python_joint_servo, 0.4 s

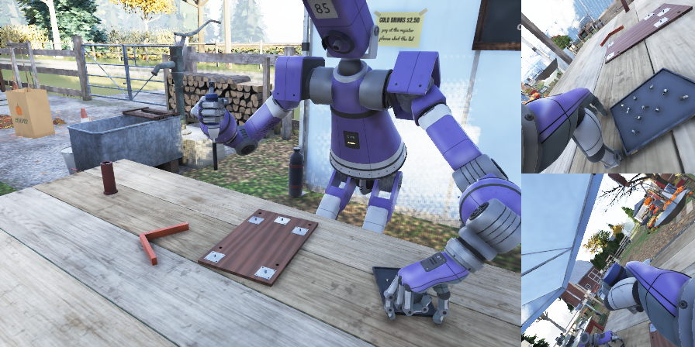R joints 34 42 16 123 112 -47 45, 458 -180 329, -1 100 9, 100 0 8, 0, tips 35 65 101, 20 38 67, 5 38 67, -10 34 61. L joints 69 43 -17 66 78 -78 -68, 582 356 13, 8 4 -100, -50 87 -1, 46, tips 14 -5 122, 15 -88 123, 6 -44 74, -10 -40 66. Torso joints 353. Base. Camera 1186 430 498, -77 -54 -35, -58 82 0
right.servo_j([0.598, 0.730, 0.284, 2.146, 1.957, -0.815, 0.778])
right.gripper.move(0.000)
right.move_thumb(0.035, 0.065, 0.101)
right.move_index(0.020, 0.038, 0.067)
right.move_middle(0.005, 0.038, 0.067)
right.move_ring(-0.010, 0.034, 0.061)
left.servo_j([1.205, 0.758, -0.303, 1.143, 1.353, -1.360, -1.189])
left.gripper.move(0.046)
left.move_thumb(0.014, -0.005, 0.122)
left.move_index(0.015, -0.088, 0.123)
left.move_middle(0.006, -0.044, 0.074)
left.move_ring(-0.010, -0.040, 0.066)
torso.move(0.353)
base.move(0.000, 0.000, 0.000)

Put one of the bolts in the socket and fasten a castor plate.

right.servo_j([0.604, 0.736, 0.277, 2.146, 1.951, -0.813, 0.783])
right.move_thumb(0.033, 0.070, 0.099)
right.move_index(0.020, 0.045, 0.057)
right.move_middle(0.006, 0.044, 0.058)
right.move_ring(-0.010, 0.044, 0.053)
left.servo_j([1.202, 0.748, -0.303, 1.116, 1.355, -1.348, -1.214])
left.move_thumb(0.010, -0.005, 0.122)
